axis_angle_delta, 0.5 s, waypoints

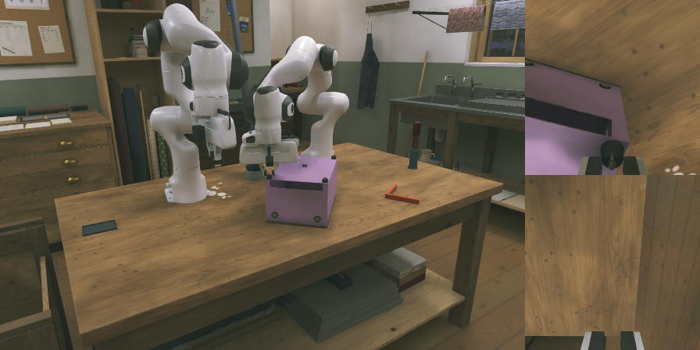R 611 -461 330, 0 0 -100, 100 0 0, 13. L 457 -199 189, 0 1 -100, -50 -87 0, 17. Camera 1519 -845 592, -82 48 -32, 51 86 -3

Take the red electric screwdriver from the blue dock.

right position: 0.0 0.0 0.0; rotation: 0.51 -0.72 0.46 0.1
left position: 0.0 0.1 2.9
